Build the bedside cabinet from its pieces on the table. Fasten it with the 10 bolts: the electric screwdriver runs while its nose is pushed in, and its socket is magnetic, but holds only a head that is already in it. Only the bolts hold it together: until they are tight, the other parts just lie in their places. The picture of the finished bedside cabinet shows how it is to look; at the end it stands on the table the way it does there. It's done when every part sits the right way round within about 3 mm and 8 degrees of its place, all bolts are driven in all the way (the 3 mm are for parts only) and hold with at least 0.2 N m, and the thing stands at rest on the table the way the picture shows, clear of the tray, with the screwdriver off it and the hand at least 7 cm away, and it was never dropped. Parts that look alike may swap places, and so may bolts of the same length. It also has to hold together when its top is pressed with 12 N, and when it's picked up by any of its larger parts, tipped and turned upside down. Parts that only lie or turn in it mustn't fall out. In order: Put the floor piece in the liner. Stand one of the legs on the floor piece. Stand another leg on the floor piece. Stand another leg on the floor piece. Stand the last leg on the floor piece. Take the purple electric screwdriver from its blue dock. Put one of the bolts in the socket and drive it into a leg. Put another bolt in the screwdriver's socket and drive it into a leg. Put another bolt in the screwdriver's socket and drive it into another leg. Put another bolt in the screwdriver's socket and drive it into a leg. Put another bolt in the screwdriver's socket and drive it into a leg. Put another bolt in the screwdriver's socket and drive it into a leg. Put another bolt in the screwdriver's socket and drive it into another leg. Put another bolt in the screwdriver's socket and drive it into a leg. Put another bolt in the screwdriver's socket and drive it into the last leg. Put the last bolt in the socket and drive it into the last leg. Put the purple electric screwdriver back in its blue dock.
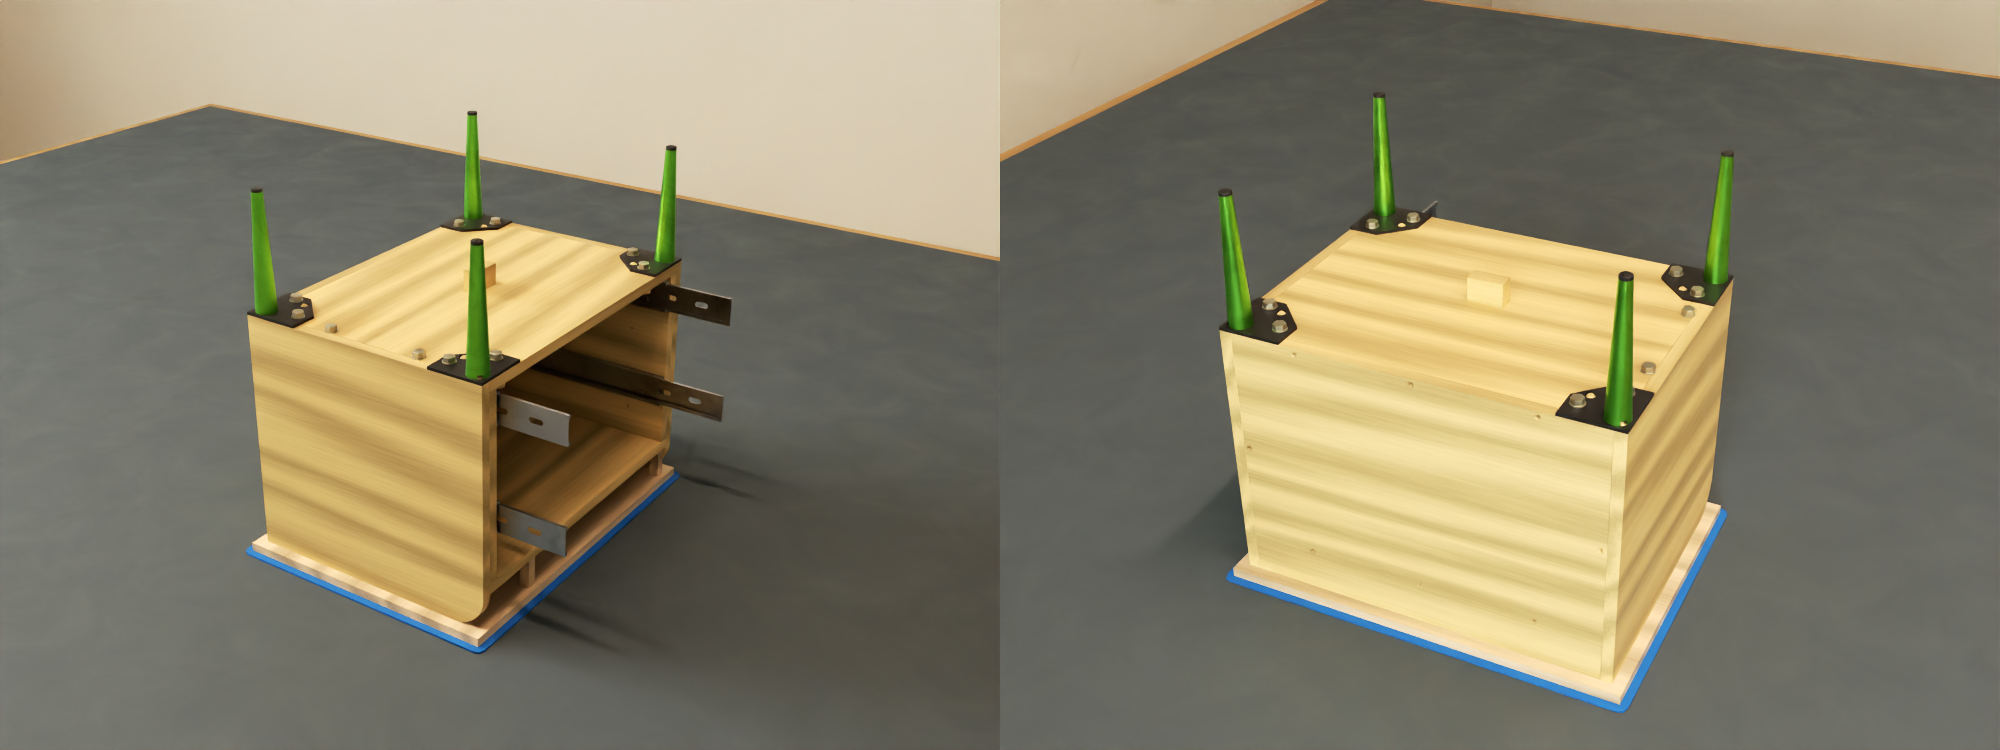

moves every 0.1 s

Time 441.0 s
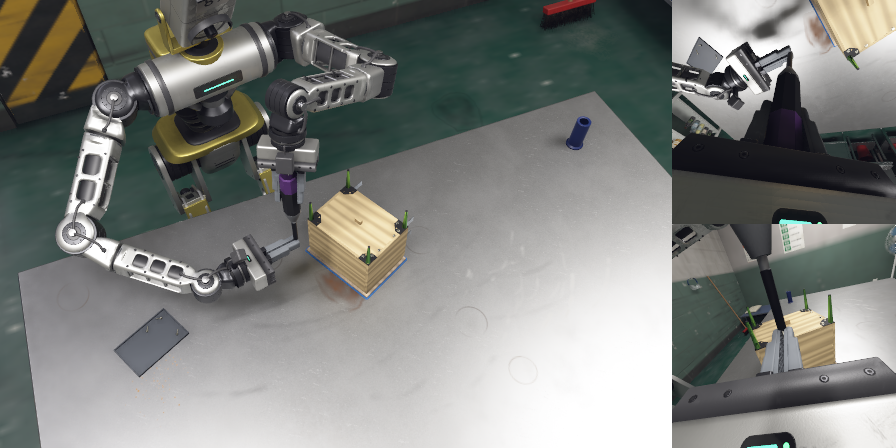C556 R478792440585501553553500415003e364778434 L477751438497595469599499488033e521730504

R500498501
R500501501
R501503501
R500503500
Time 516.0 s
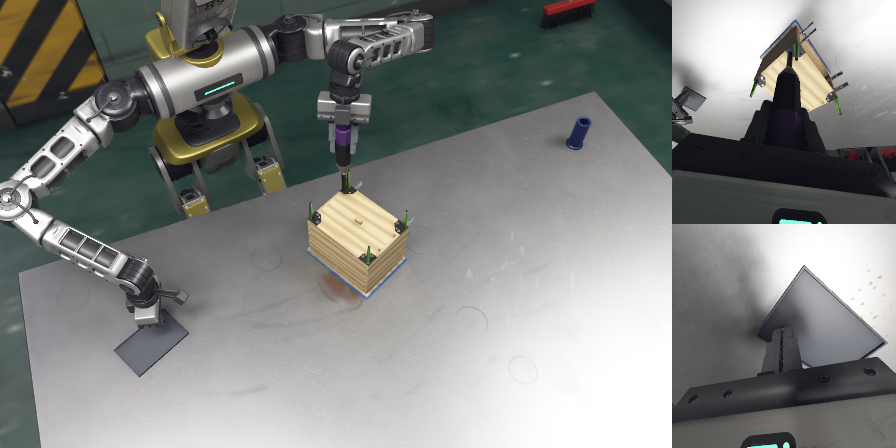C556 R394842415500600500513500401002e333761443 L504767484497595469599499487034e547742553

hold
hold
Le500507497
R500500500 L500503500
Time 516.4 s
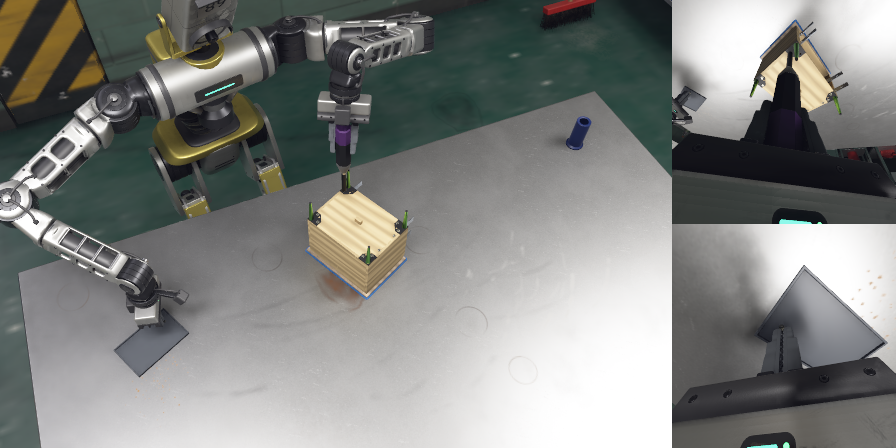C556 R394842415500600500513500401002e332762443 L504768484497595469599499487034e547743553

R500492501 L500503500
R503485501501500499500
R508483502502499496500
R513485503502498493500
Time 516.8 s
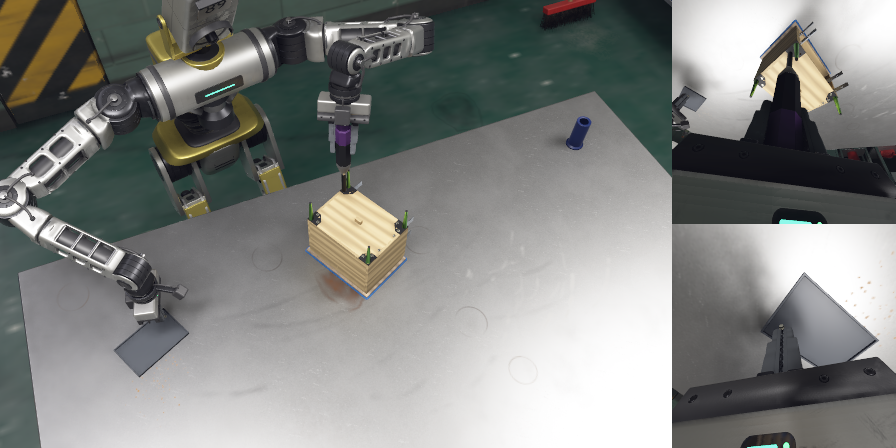C556 R396836416504600502514501401002e331761444 L504768484497595469599499487034e547744552

R517487504503498490500 L500504500
R520488505504497489500
R521490506504497488500
R522491507505497488500
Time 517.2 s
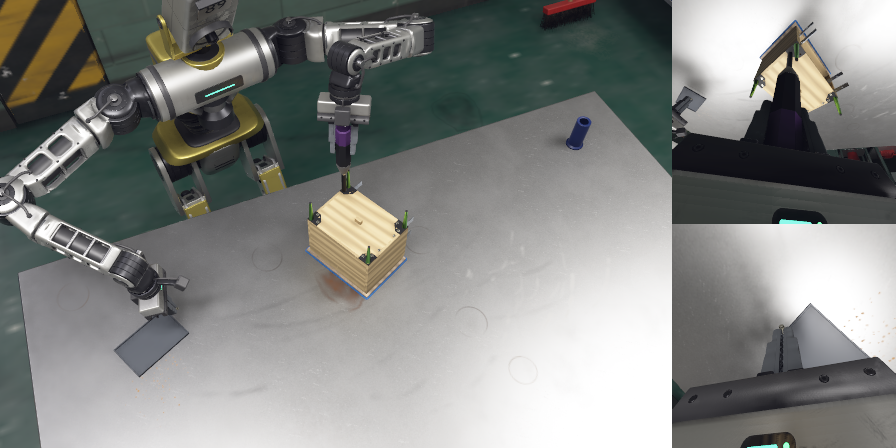C556 R405831419521598508518504402002e330760444 L504768484497595469599499487034e547744552

R523491507505497488500
R524491507504497487500 L501504501
R524490507504497487500
R525489507505497488500 L500503500
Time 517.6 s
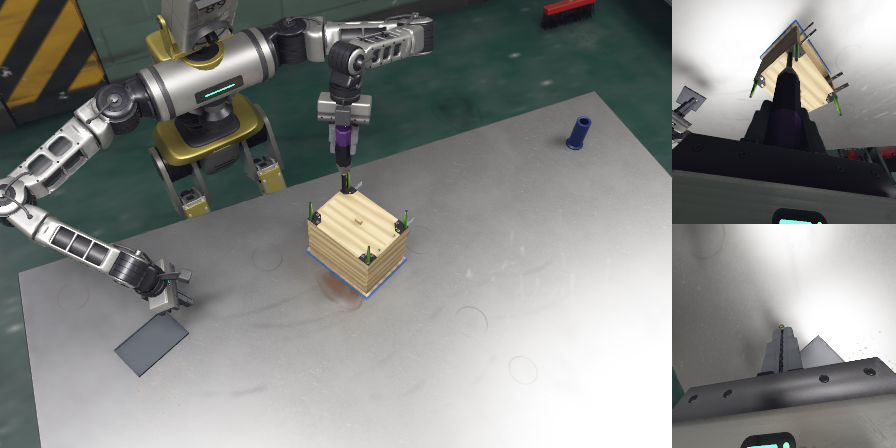C556 R415827422538591516524507403002e331761444 L504768484497595468599499487034e547744553

R525490507505497488500 L500503500
R525490507504497488500
R525489507504497488500 L500504501
R525489507504497488500
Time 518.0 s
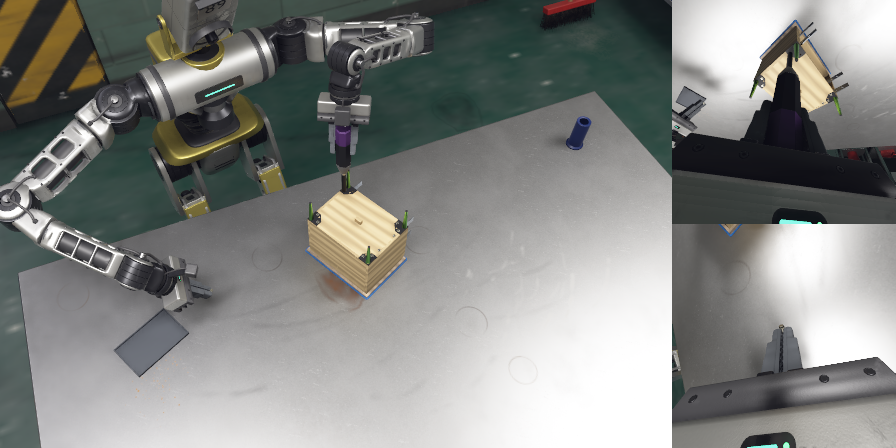C556 R427822425553581524530508405002e333763442 L504768484497595468599499487034e547744553

R525489508504497487500
R526488508505497487500
R526489507505498488500e509505495
R526488506504498488500 L500504500
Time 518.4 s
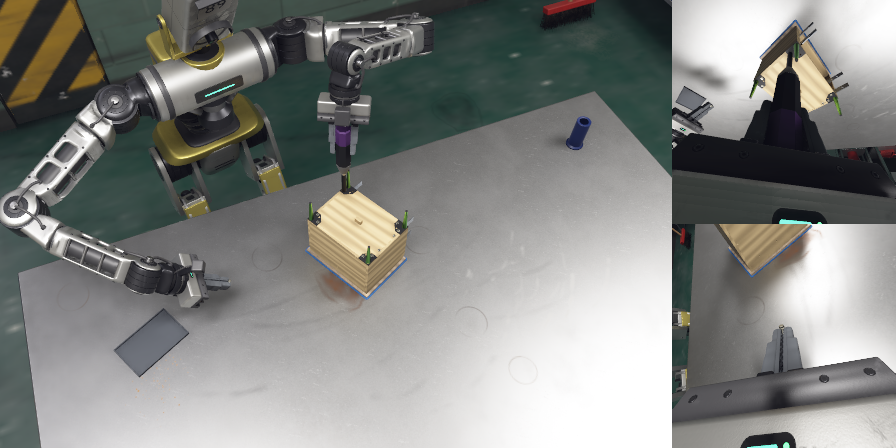C556 R438817428567568531535509407002e337766441 L504768484497595468599499487034e547744553

R525488507504497488500
R524489507504497488500
R524488507504497488500
R524487507505497488500
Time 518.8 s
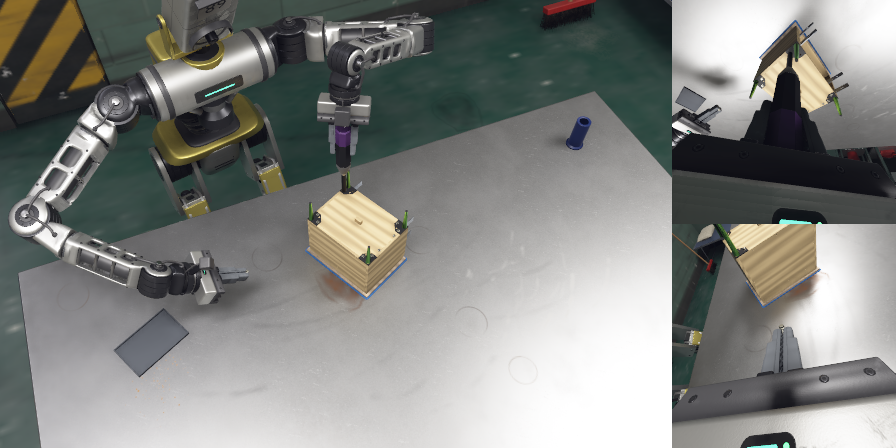C556 R448812431575554538541507409002e342770439 L504768484497595468599499487034e547744553

R523488507505497487500
R522489507504497487500
R521489506504497488500
R521489506504498488500 L500504500
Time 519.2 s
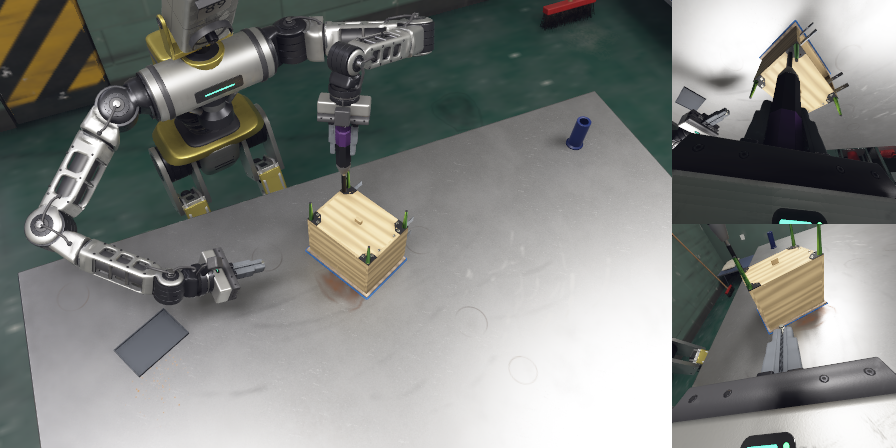C556 R459806434582534546547505412002e348777438 L504768484497595468599499487034e547744553

R521489506504498488500
R520489506505497488500
R520489507505497489500
R521491509504498490500
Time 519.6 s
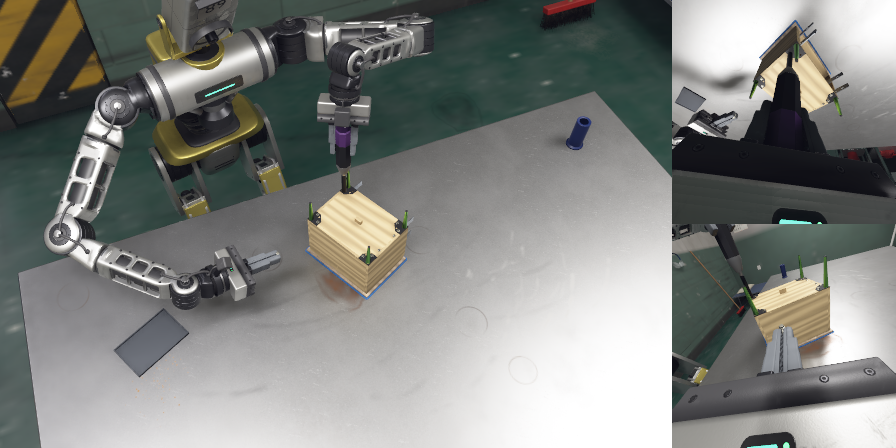C556 R468801437585516551551502414002e355784438 L504769484497595469599499487034e547744553

R520493510502498492500e516509499
R518495509501499495500
R516497508 L501504500
R513499507501500499500
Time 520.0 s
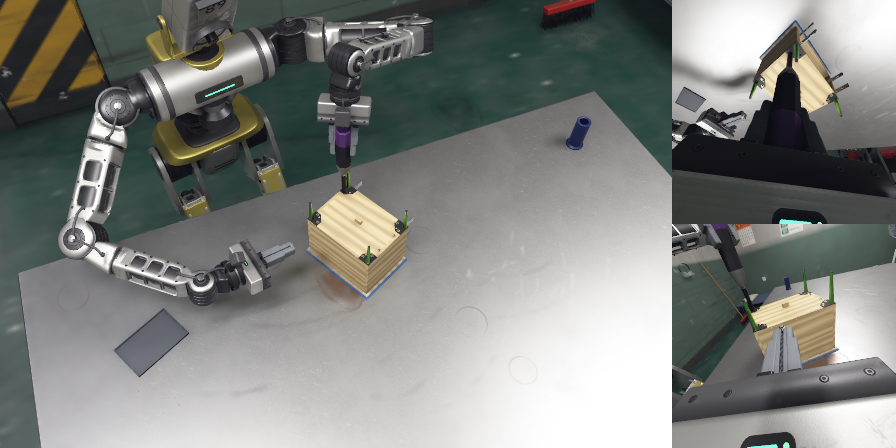C556 R476799441585509552552500415002e361787438 L504769484497595469599499487034e547744553

R509500504
R504501502
R501500501
L500503501
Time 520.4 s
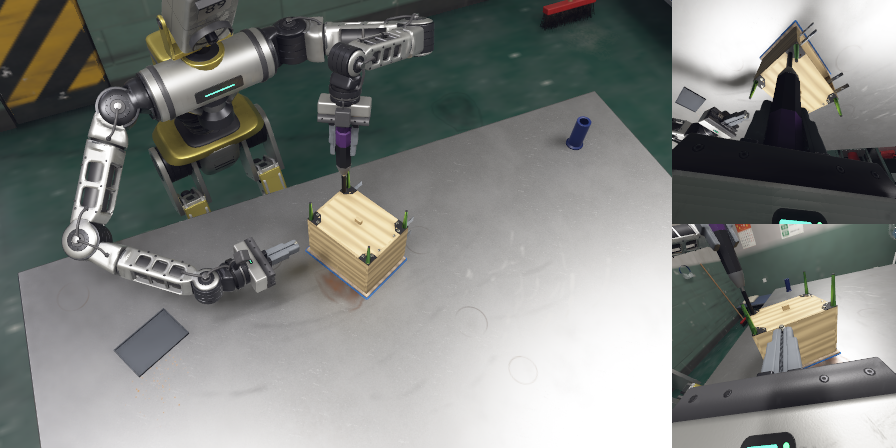C556 R477799442585508552552500415002e363788438 L504769484497595469599499487034e547745553

hold
hold
L500504500
hold
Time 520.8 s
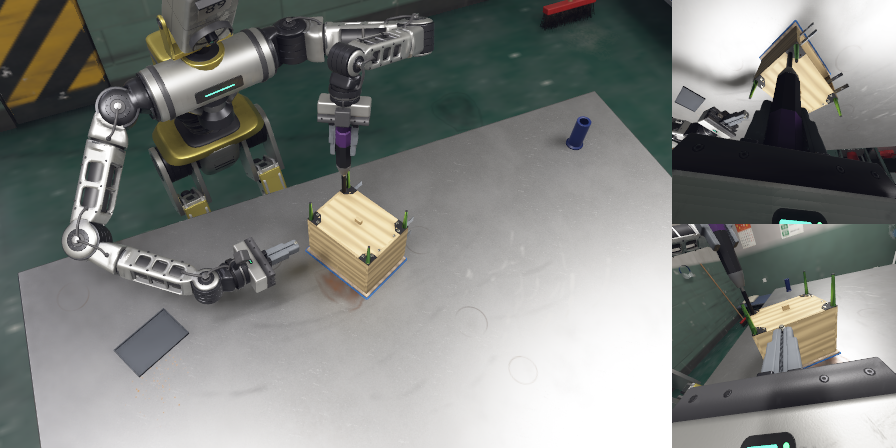C556 R477799442585509552552500415002e363788438 L504769484497595468599499488034e547745553

hold
hold
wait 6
Le500507497
hold
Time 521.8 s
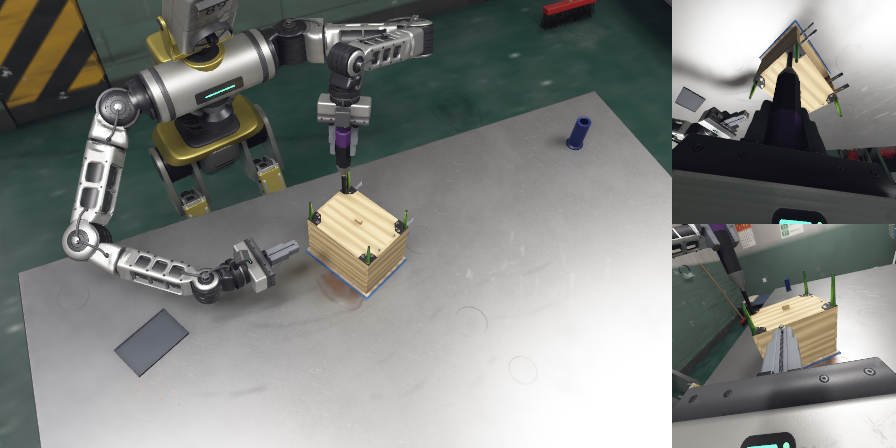C556 R477800442585509552552500415002e363789438 L504769484497595469599499488034e547746552

hold
hold
L500502501
L500499500
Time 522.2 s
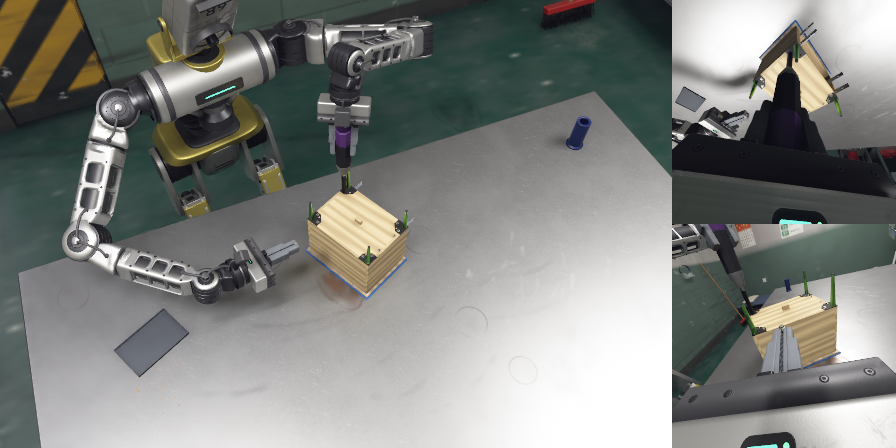C556 R477799442585509552552500415002e363789438 L504769484497595468599499487034e547746552

L500495500
L500492501
L500486501
L499475499
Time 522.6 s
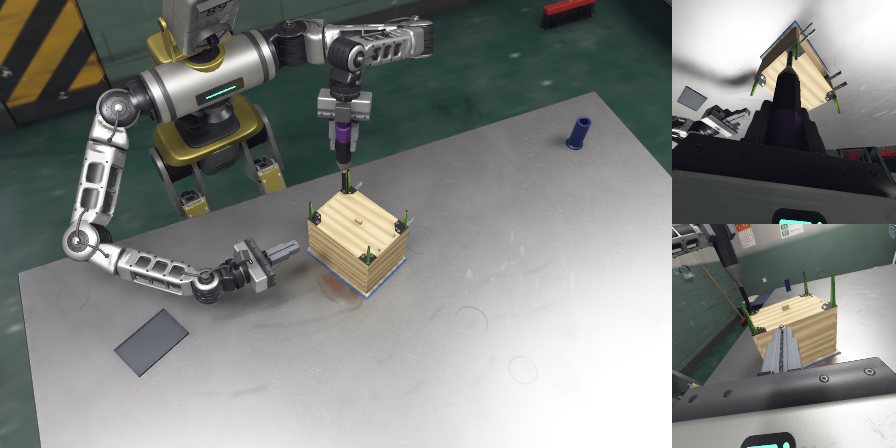C556 R478799442585509552552500415002e363789438 L504764484497595469599499487034e547745551

L496468494
L489466481
L482469468e486470464
L477476460
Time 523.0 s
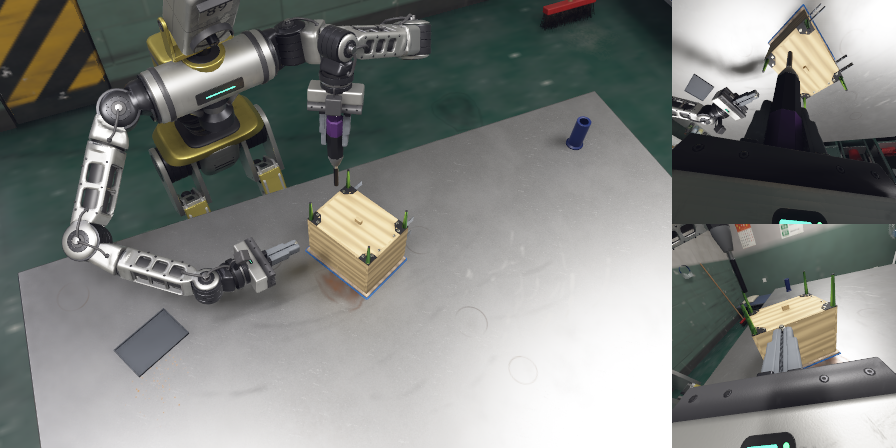C556 R478799442585509552552500415002e363789438 L499752476497595470599500487034e543735539

L475481457e478477459
L473489455
R500500500 L473495454
L473502454
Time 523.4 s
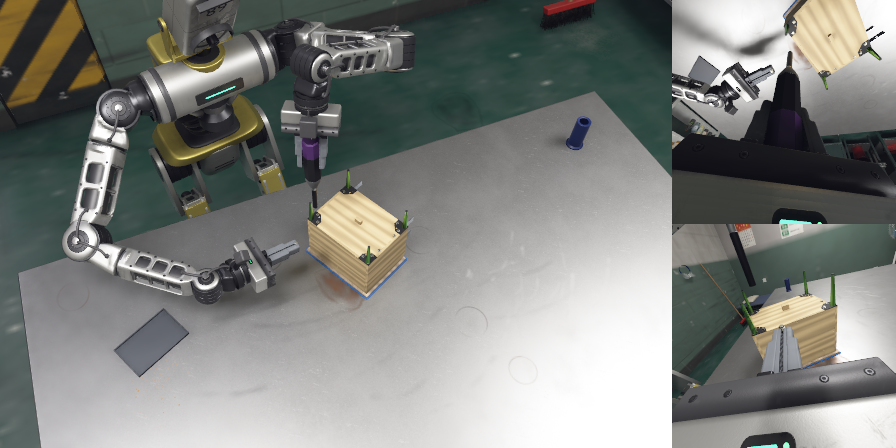C556 R478799442585509552552500415002e363789438 L486747454497595470599499487034e532727520

L474506456
L478509463
L484510472
L491507483
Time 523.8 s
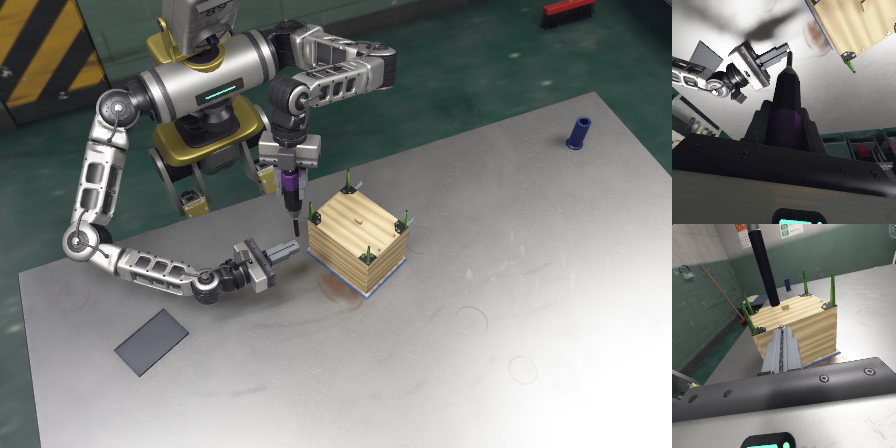C556 R478799442585509552552500415002e363789438 L477751439497595470599499487034e521727507

L497503493
L499500498
hold
hold
hold
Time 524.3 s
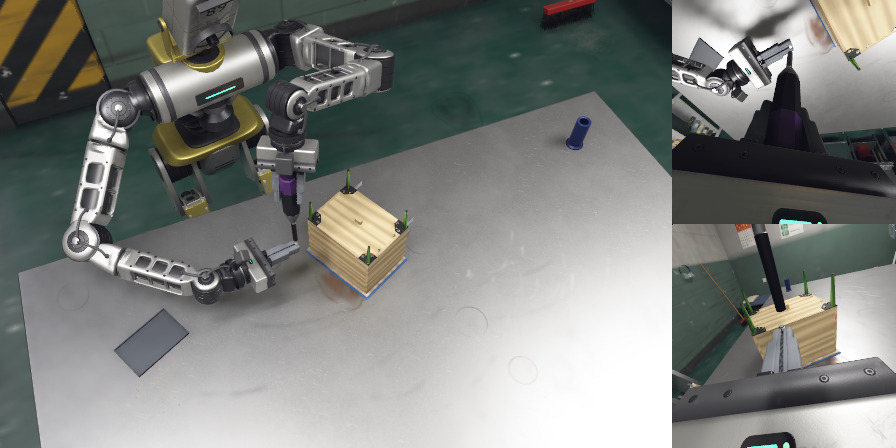C556 R478799442585509552552500415002e363789438 L476751438497595469599499487034e520728506

hold
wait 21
R500499500500500500508
R500495498
R500490496
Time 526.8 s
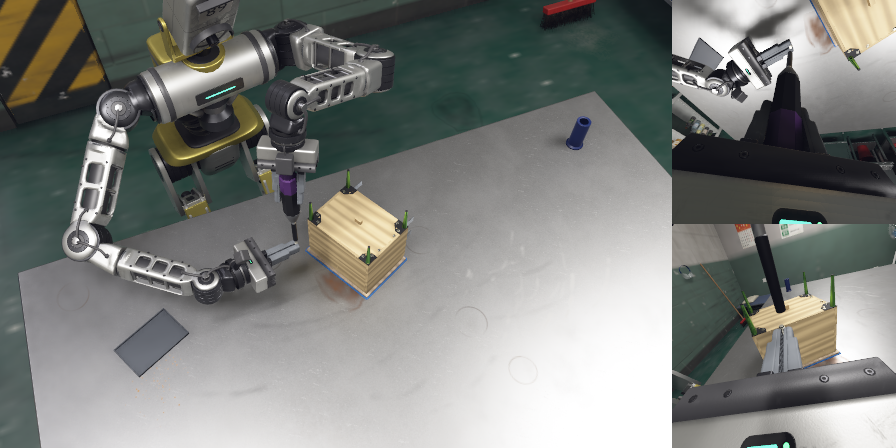C556 R478799442585509552552500415002e363789437 L477751438497595469599499487033e520728506

R500489496
R500492498
R500494500
R500495500
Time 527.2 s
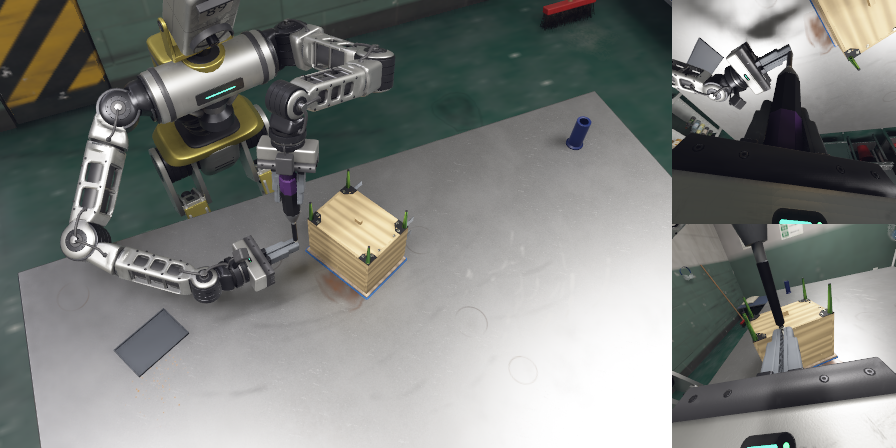C556 R478795441585509552552500415002e363787436 L477751438497595469599499487033e520728506

R500496500
R500495500
R500494500
R500493500
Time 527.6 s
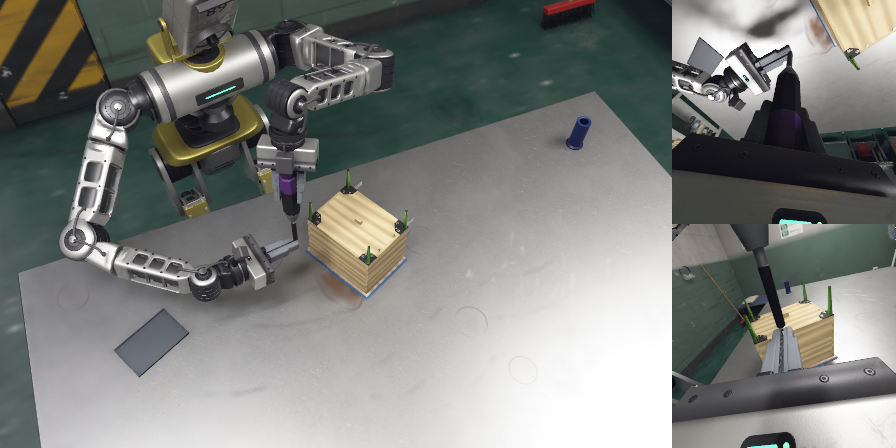C556 R478793441585509552552500415002e363786436 L477751438497595469599499487033e520728506

R501493500502500497500
R501493501503500494500
R501494501503500494500
R501495501503500495500
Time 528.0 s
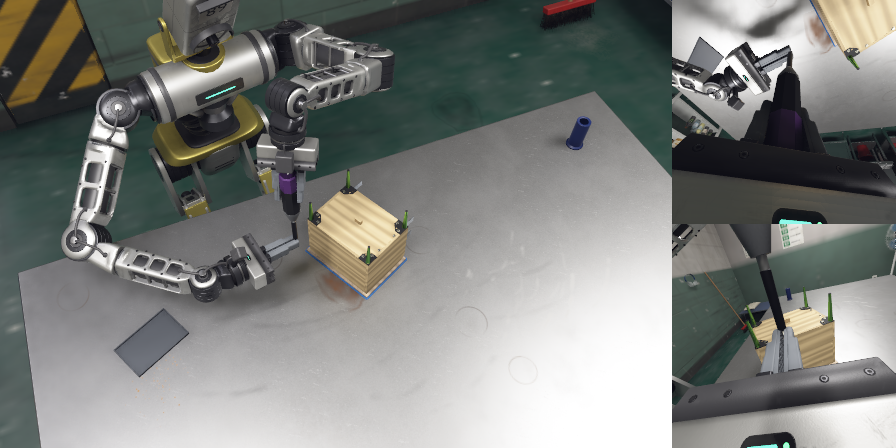C556 R478792441585504552552500415003e363788437 L477750438497595469599499487033e520727506

hold
R500497500
hold
hold
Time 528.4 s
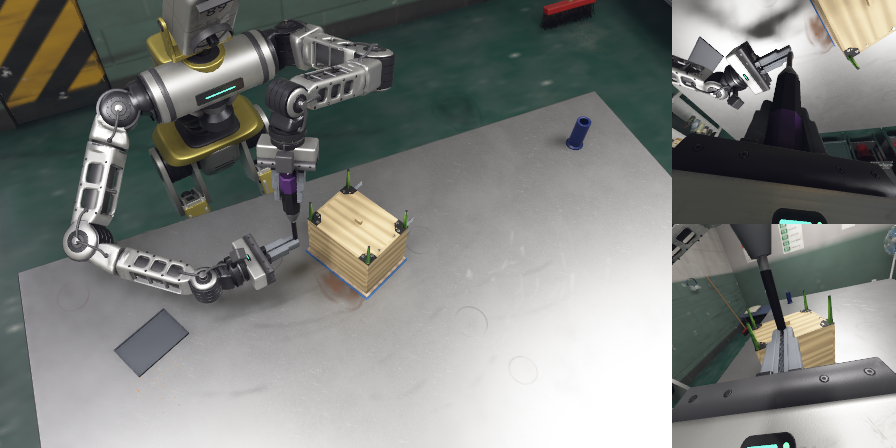C556 R478792441585501552552500415003e363789437 L477750438497595469599499488033e520727506

R500500500
R500504501
R500503501
R500501500
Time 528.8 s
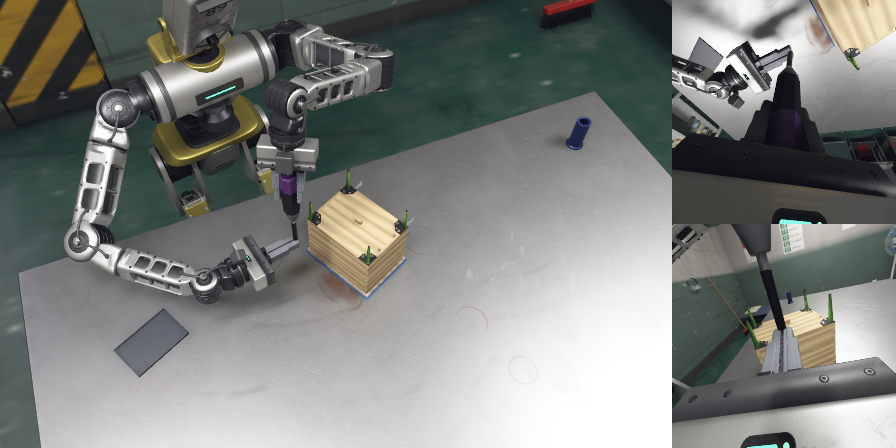C556 R478793441585501552552500415002e364790438 L477751438497595469599499487033e520728506

hold
hold
hold
hold
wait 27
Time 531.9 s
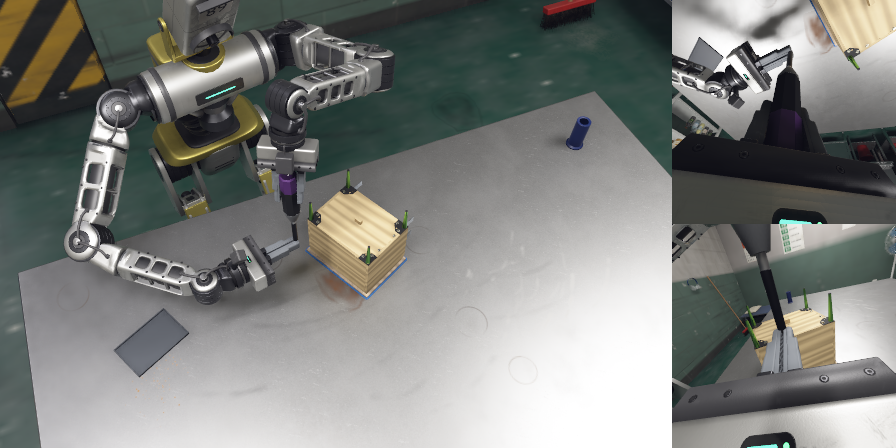C556 R478793441585501552552500415002e364790438 L477751438497595469599499487033e520728506

R500499500500500500515
R500499500500500500510
hold
hold
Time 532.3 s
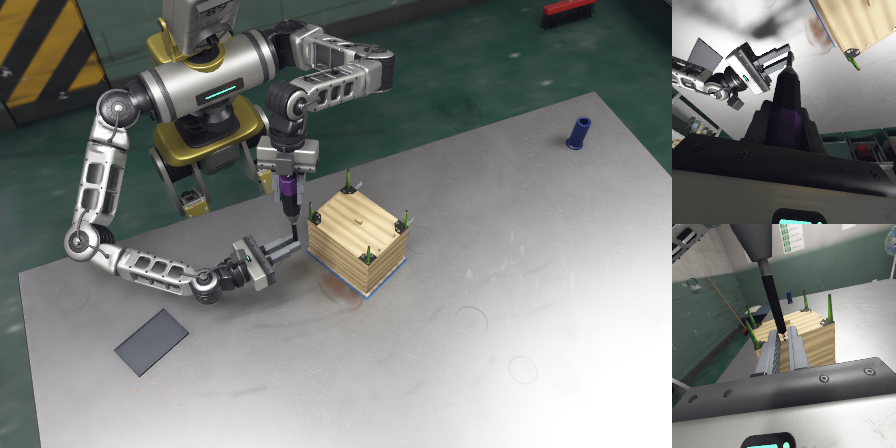C556 R478792441585501552552500415012e364790438 L477752438497595469599499487033e520728506

R498503499
R495506497
R488506493499500501500 L501494501
R480503488498500503500 L502485503e498490503
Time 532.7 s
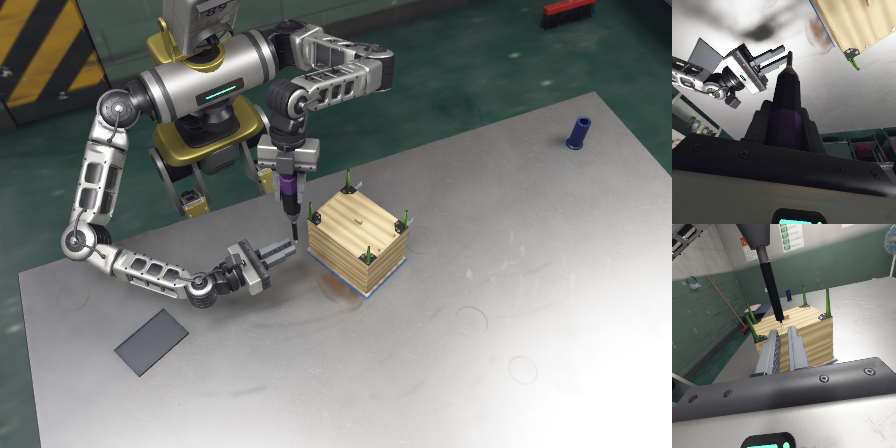C556 R474794438585502552552500415012e362790438 L477750438497595469599500487033e520728506

R475498486496500506500 L507482510
R474496487493499511500 L516489524
R476495488492499514500 L524499535
R476494488491500515500 L528504540
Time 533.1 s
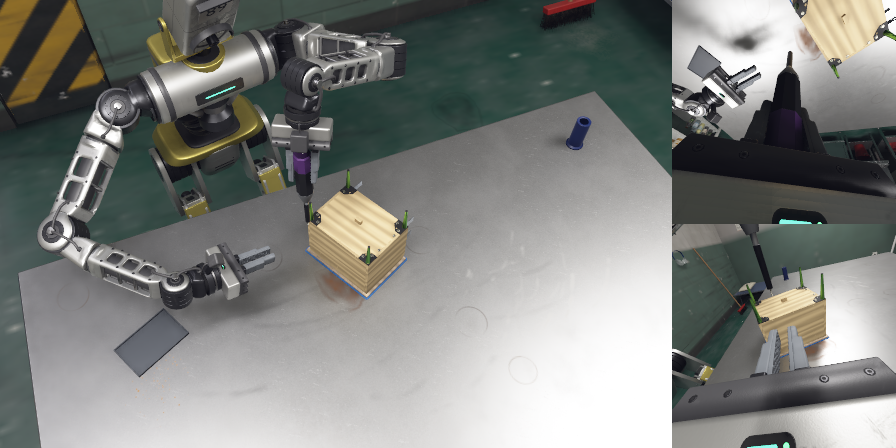C556 R463793432583522551552500415012e354780436 L485747449497595469599499487033e527727514

R474494487490500515500 L528505542e530509537
R472493486491500515500 L528505542
R471493486491500515500 L528505543
R470493485491500516500 L529505542
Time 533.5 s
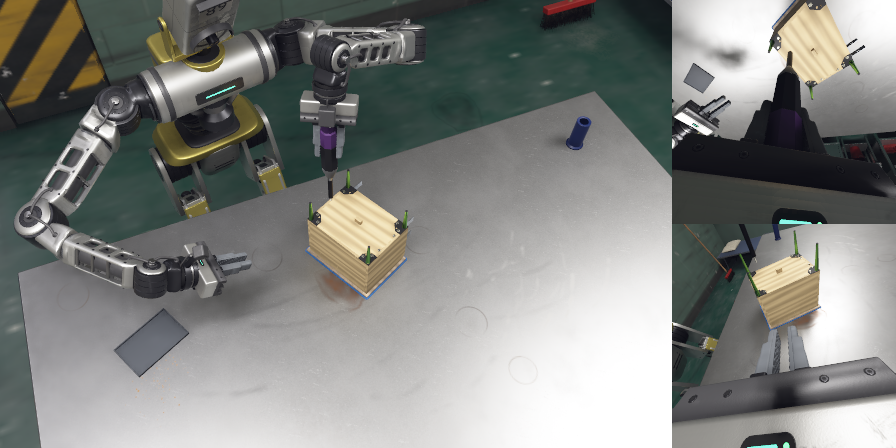C556 R452790427576545547552500415012e346768435 L496749466497595469599499487033e539732531

R469491485491500516500 L529506541
R469491484490499515500 L527507539
R469491484490499515500 L521511532e510512540
R468491484491500515500 L513519519
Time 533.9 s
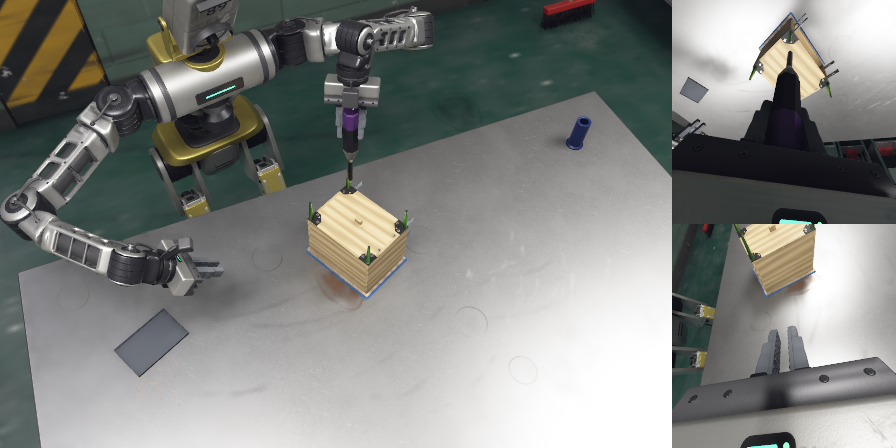C556 R436786419561570537552500415012e343760436 L508755483497595469599499487033e546738550

R468491483491500515500 L506521508
R468490482491500515500e498483500 L502516502
R468490483491500515500 L500509500
R469491484491500515500 L499505500
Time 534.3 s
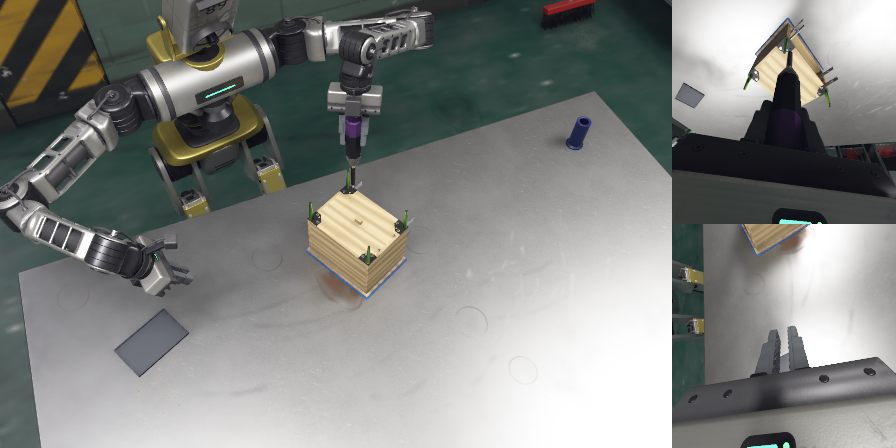C556 R423782412545585528552500414012e341753436 L509761484497595469599499487033e547741554

R469491484491500516500 L500503501
R470490484490499516500
R471490485490499515500
R471491485491500515500 L499498500
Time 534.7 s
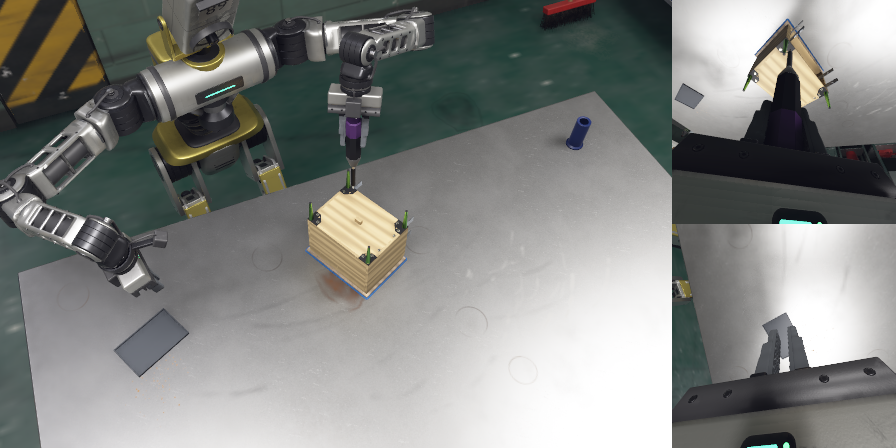C556 R408777404521597513552500415012e341749436 L509762484497595469599499487033e547742555

R473491486491500515500
R475491487491500515500
R479493489493500512500
R487496493496500507500e500493501
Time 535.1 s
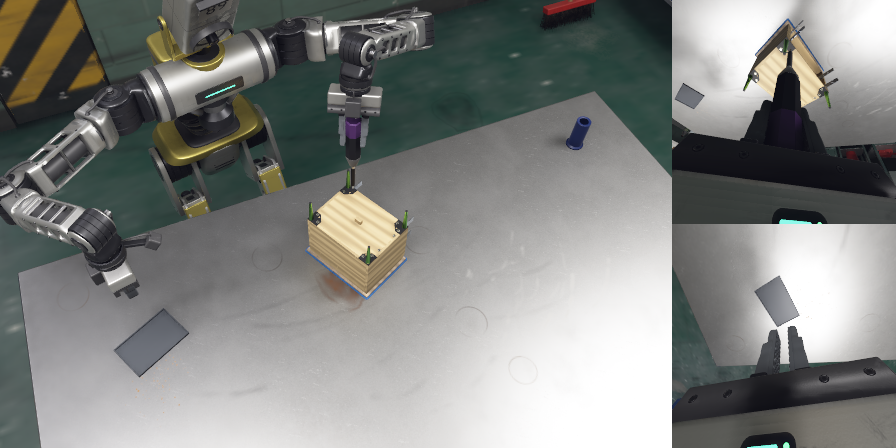C556 R398773399501600502552501414012e342746436 L509762484497595469599499487033e547742555

R494499498498500503500
R498499500499500501500
hold
hold
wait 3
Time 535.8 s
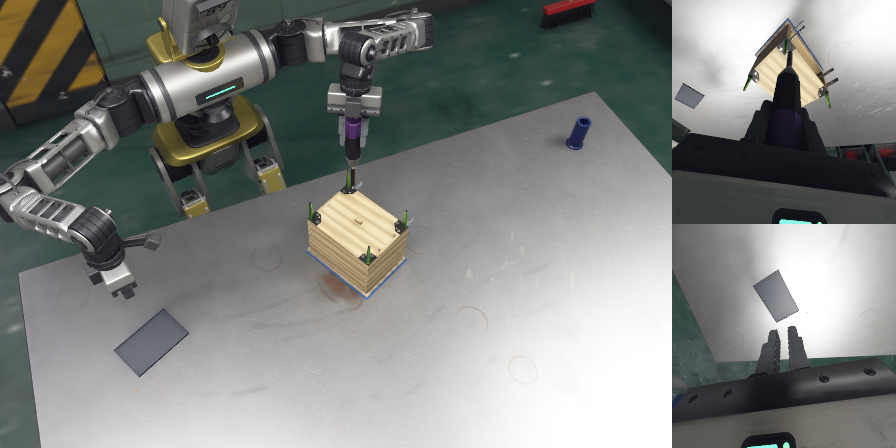C556 R397773399500600500552501414012e342745436 L509762484497595469599499487033e547742554

hold
hold
hold
R500500500
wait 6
L500502500
L500506500
L500506500
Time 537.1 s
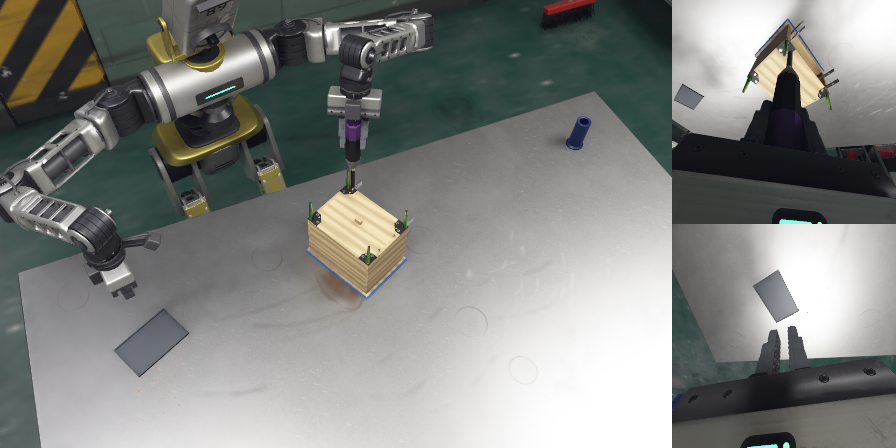C556 R397773399500600500552501414012e342745436 L509764484497595469599499487033e547743555

L501503500
L500501500
L500501501
L500502501
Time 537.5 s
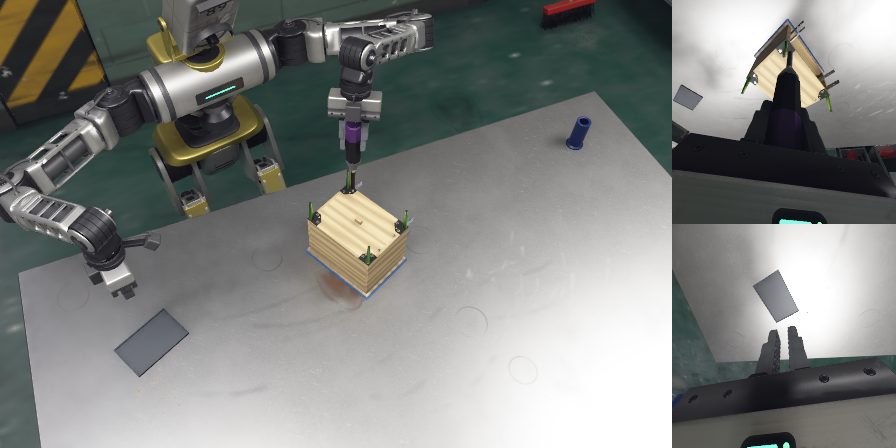C556 R397773399500600500552501414012e342745436 L509765484497595469599499487033e547743555

L500503500
L500503500
L500503501
L500502501
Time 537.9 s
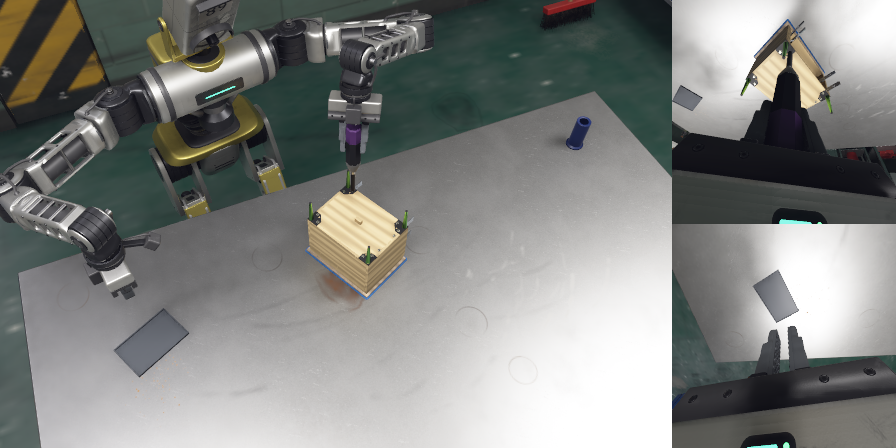C556 R397773399500600500552501414012e342745436 L509767484496595469599500487033e547744556

hold
L500501500
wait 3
L500502500
hold
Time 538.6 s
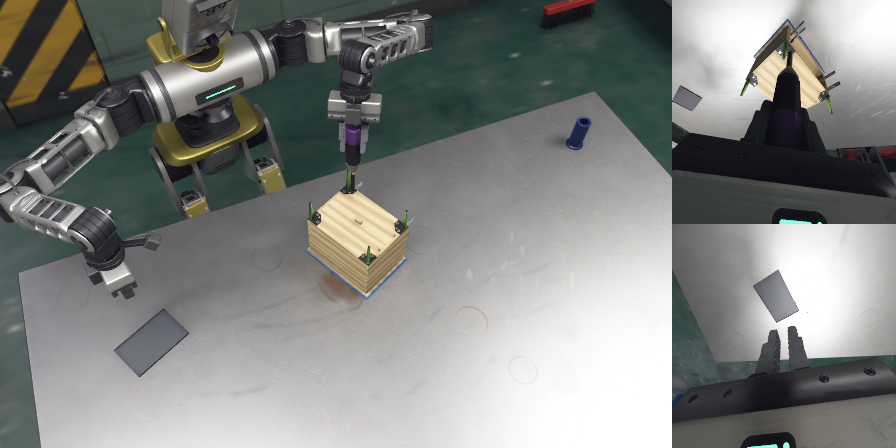C556 R397773399500600500552501414012e342745436 L509767484497595469599499487033e547744556

L500502500
hold
L500503500
hold
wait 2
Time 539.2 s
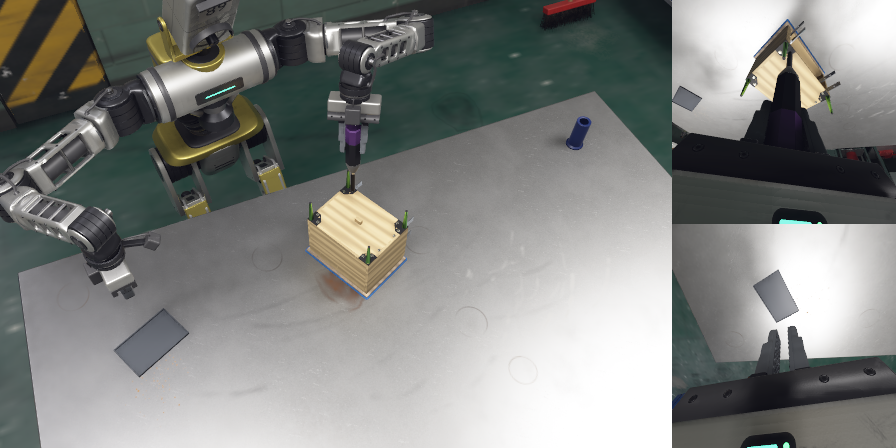C556 R397773399500600500552501414012e342745436 L509767484497595469599499487033e547745556

hold
hold
L501503500
hold
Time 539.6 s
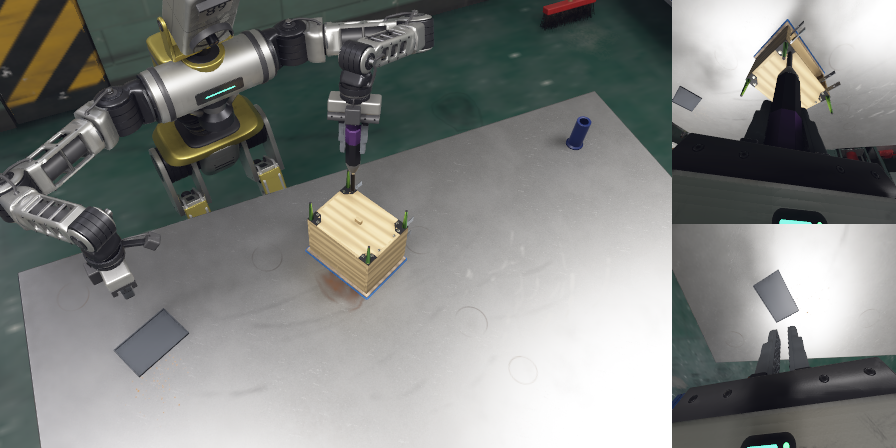C556 R397773399500600500552501414012e342745436 L509767484497595469599499487033e547745556

hold
L500502500
hold
hold
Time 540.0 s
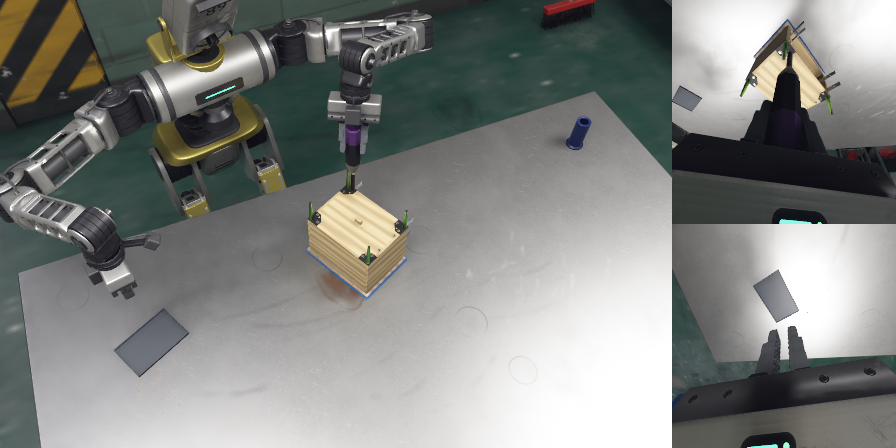C556 R397773399500600500552501414012e342745436 L509768484497595469599499487033e547745556

L500503500
hold
hold
hold
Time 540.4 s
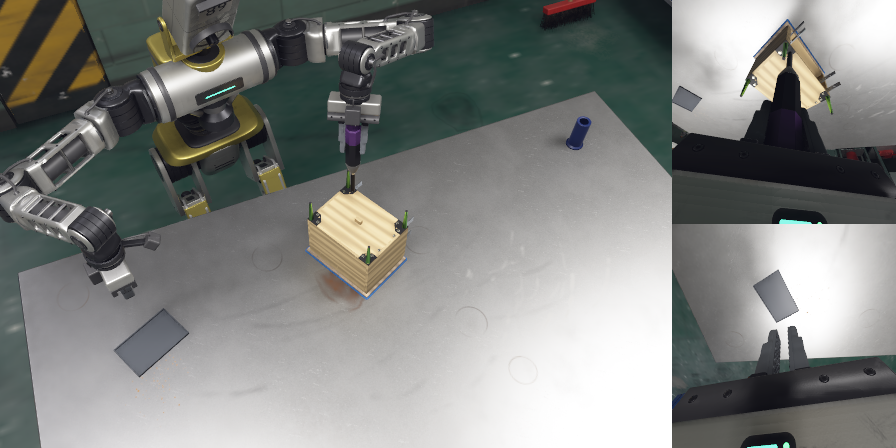C556 R397773399500600500552501414012e342745436 L509768484497595469599499487033e547745556

hold
hold
hold
hold
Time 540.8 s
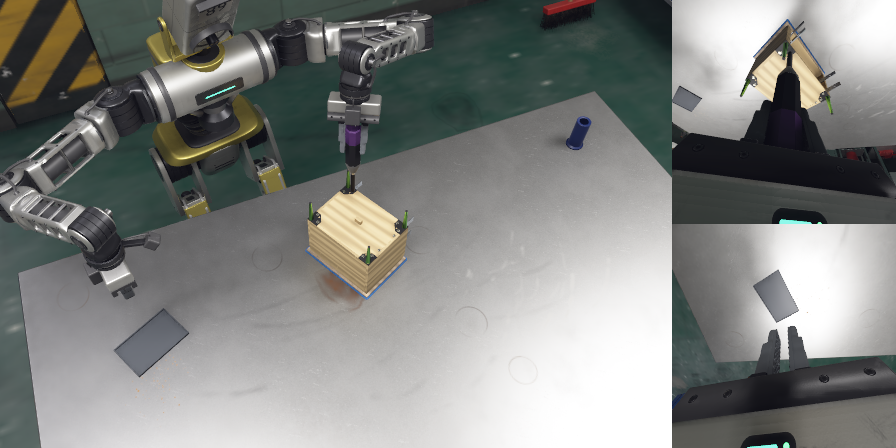C556 R397773399500600500552501414012e342745436 L509768484497595469599499487033e547745556

L501503500
hold
hold
hold
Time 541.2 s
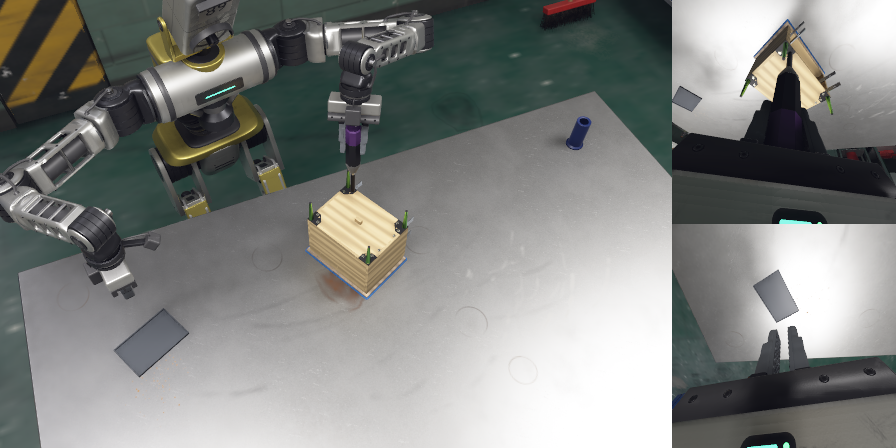C556 R397773399500600500552501414012e342745436 L509768484497595469599499487033e547745556

hold
hold
hold
hold
